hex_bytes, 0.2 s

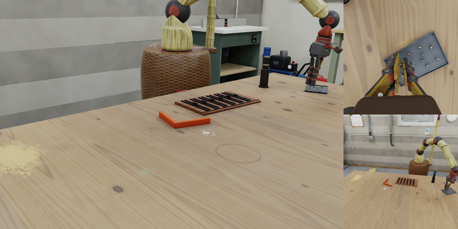R 656 346 1543, -11 99 5, 80 6 60, 6. Base. Camera 389, 0 32 95, 100 -2 0

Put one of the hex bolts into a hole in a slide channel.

8006C47687F080C8C4F5B800800800
